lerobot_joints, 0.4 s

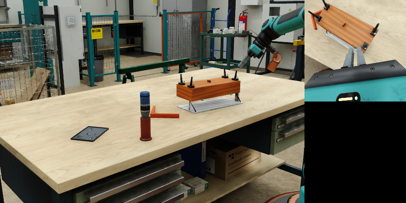R joints 25 -9 113 37 62 100, 617 -127 203, 49 37 -79, 64 -76 4, 11. Camera -587 1229 505, 80 -54 -26, -57 -82 -2
{"j1.pos": 24.8, "j2.pos": -9.0, "j3.pos": 113.4, "j4.pos": 37.1, "j5.pos": 62.2, "j6.pos": 100.1, "grip.pos": 10}

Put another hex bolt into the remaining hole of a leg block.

{"j1.pos": 17.5, "j2.pos": -11.3, "j3.pos": 110.5, "j4.pos": 32.7, "j5.pos": 68.3, "j6.pos": 84.8, "grip.pos": 10}
